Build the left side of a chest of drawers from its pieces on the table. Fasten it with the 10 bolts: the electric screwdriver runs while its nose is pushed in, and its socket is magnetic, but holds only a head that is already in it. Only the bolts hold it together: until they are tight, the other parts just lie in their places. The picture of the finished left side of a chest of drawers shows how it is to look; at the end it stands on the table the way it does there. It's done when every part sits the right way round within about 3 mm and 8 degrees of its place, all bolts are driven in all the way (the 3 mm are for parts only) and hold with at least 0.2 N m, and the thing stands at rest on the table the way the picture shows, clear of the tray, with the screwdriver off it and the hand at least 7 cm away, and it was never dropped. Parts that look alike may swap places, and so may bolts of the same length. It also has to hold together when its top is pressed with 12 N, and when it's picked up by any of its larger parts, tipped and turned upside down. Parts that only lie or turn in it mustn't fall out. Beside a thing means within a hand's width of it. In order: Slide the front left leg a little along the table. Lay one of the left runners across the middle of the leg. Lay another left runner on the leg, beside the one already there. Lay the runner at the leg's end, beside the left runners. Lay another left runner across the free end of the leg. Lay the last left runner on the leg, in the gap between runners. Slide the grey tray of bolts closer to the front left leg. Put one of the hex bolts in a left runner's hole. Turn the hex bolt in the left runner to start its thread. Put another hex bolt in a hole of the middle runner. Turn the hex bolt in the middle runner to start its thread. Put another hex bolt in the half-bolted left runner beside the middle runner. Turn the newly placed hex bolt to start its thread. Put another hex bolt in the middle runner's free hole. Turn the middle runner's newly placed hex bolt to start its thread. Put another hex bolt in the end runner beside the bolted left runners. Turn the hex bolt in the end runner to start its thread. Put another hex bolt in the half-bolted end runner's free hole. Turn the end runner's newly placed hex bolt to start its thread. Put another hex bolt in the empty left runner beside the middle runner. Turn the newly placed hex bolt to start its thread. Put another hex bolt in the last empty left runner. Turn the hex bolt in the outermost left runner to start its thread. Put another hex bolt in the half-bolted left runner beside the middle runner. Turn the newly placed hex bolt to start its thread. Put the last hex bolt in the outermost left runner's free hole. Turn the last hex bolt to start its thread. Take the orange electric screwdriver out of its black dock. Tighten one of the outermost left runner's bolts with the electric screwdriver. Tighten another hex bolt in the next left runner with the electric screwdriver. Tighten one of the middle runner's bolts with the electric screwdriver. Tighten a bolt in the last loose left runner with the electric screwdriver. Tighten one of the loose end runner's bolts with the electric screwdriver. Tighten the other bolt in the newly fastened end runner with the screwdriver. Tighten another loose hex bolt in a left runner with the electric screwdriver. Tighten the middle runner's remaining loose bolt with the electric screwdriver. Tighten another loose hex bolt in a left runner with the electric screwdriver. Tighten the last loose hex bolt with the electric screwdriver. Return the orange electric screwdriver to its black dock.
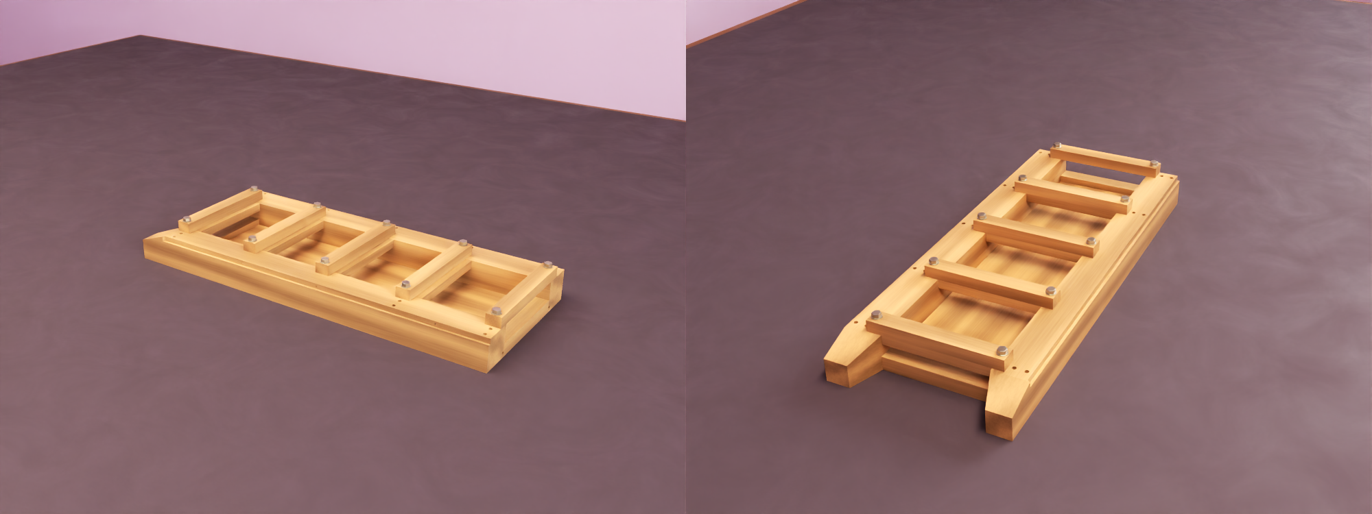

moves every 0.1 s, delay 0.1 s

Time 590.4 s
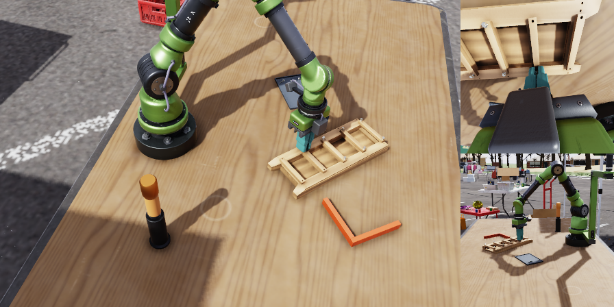C548 R554711450500600500411500454006e504602481

R501501499500553499500
R501501499500553500500
R500501500499553500500
R500501500499553500500e506513524
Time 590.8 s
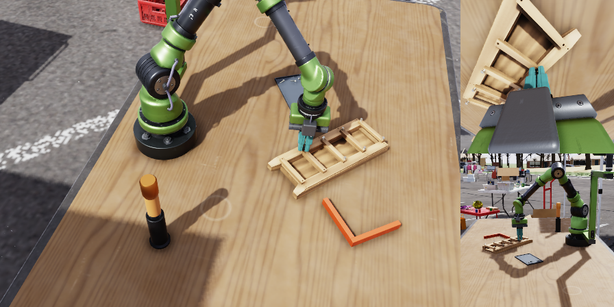C548 R554711450500600500405500532006e506606489

R500501500500553500500
R500501500500553500500
R500501500500553500500
R499501500500553500500
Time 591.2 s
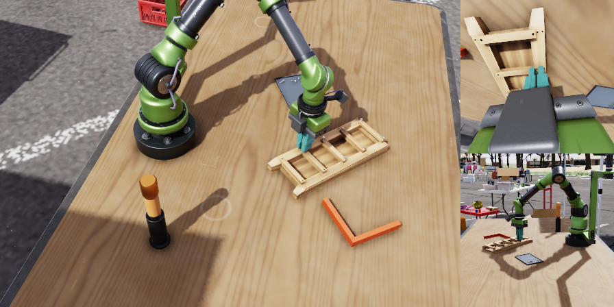C548 R554711450500600500458500591006e509612499

R499501500500553500500
R499501500500553500500e508524522
R499501500501553501500
R500501500501553501500
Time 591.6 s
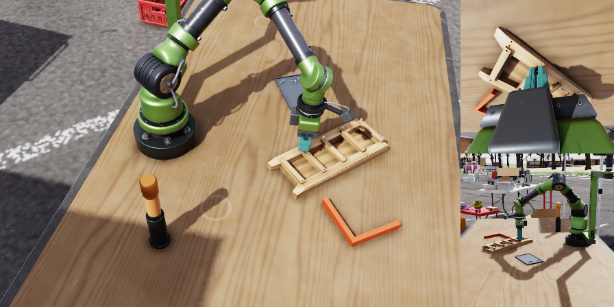C548 R554711450500600500536500593006e512622508

R500501500500553500500
R500501500500542500516
R500501500500522500500
hold
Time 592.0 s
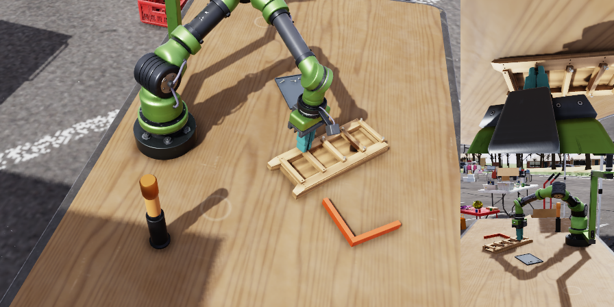C548 R554711450500600500582500557006e514630513

hold
hold
hold
hold
hold
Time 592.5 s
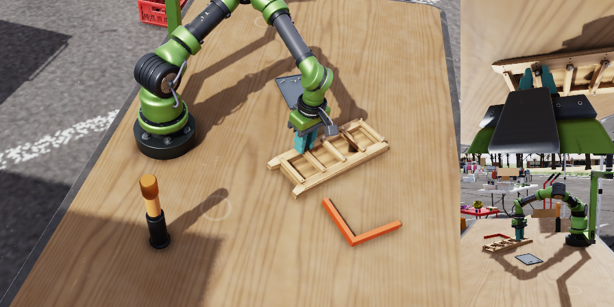C548 R554711450500600500582500557022e514630513

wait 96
R500499500
R500497500
R500494501500499500500
R500492503500496500500
R499491506500492499491
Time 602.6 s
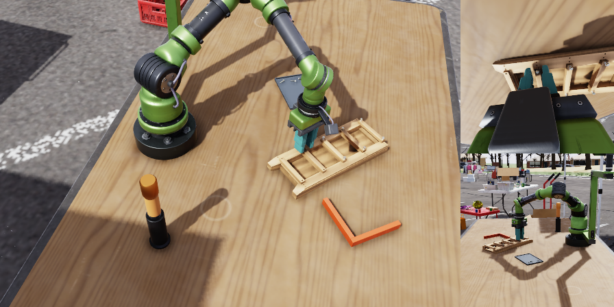C548 R554709451500600500581500558022e513629513

R498492510499486499500e484477497
R498494513499481499500e476457482
R499497517499476498500e473451472
R500500519498472497500e475460473
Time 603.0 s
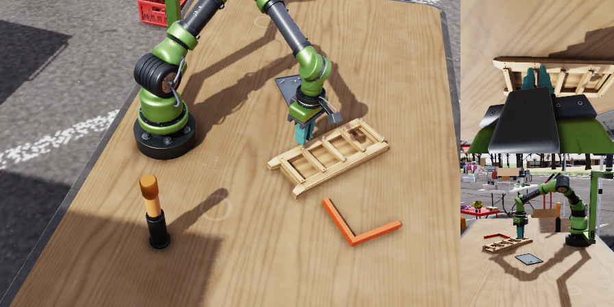C548 R554706455502600499565499576013e504613506

R500501520497471498500e480472478
R500501519497471498500e483478480
R500501519497472498500e486480478
R501501520497472498500e488483476
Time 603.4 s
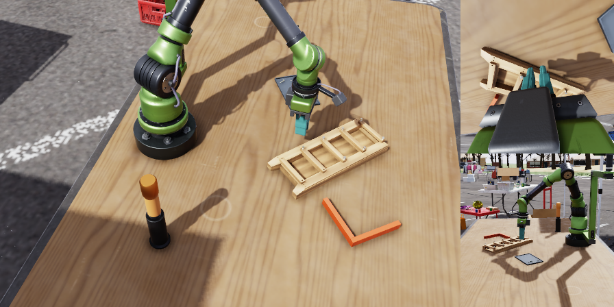C548 R554707464507600497526501596013e496602497

R502501520497471498500e491486477
R501501520497471498500e493489479
R501501520497472499500e495491481
R501501520496472499500
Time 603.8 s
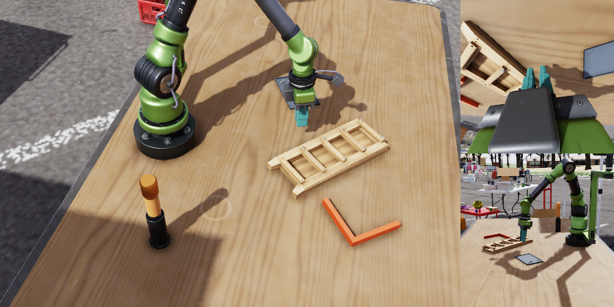C548 R554707473511599496483506598013e492597488

R502501521496472498500
R502500522495472498500e497498498
R503499520495472499500
R504499520495472499500
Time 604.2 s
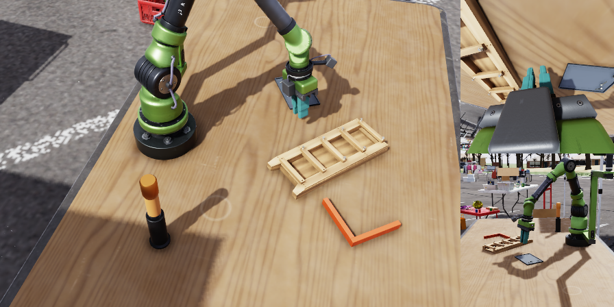C548 R555708482515599494444514582013e491597487

R503500521495472499500
R503500522494472499500
R503499522494472499500
R503499522493472499500e502500498
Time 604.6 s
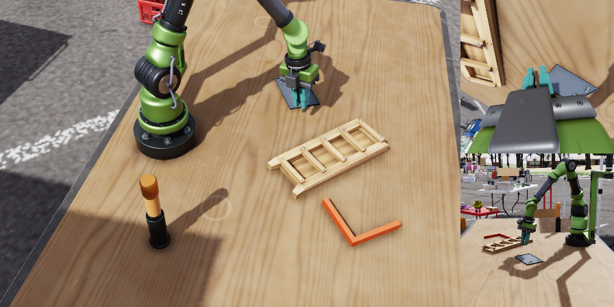C548 R557707491519598493415520549013e490597489

R503499522493472499500
R504499521493472499500
R504500523493472500500
R503500523493473500500
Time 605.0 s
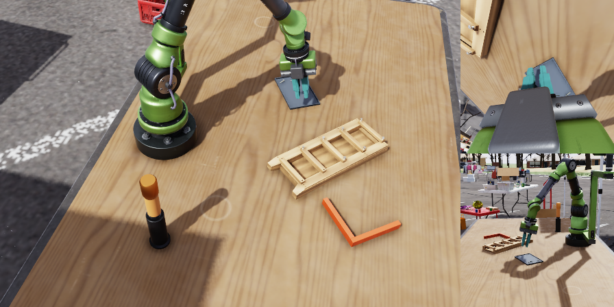C548 R559707500524597492403524507013e492598490

R503499523492473499500e504503503
R504499524491473499500
R505500524491473500500
R504500525492472500500
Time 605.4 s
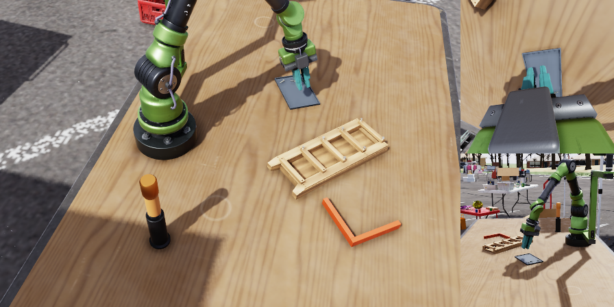C548 R561707511528596490409523464013e493599492

R504500525492472500500
R504500525491473500500
R503503525490473500500e510507505
R502506524490474500500
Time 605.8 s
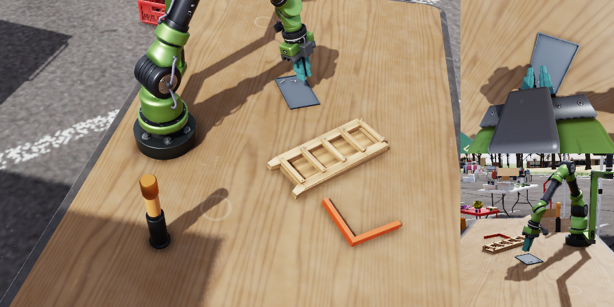C548 R563707522531594490433514427013e496602495

R502509521491476500500
R501511518492478500500
R501513512494483500500
R501513508496489500500
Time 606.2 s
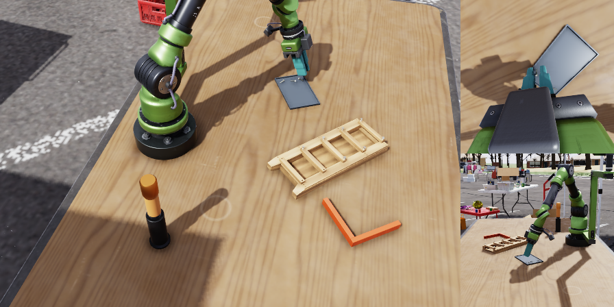C548 R564711530535593489462503408013e500606500

R500509504498494500500
R500505502e505503499
hold
R501501499
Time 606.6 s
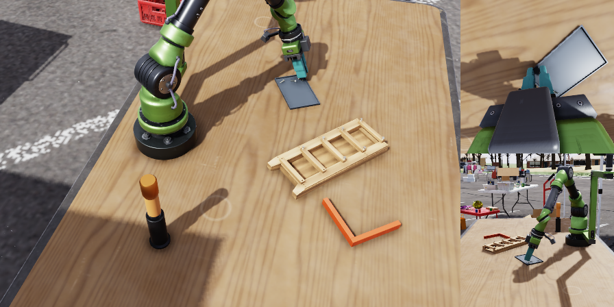C548 R564715532536593489470500405013e501608500

hold
hold
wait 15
R500502500
R499504500
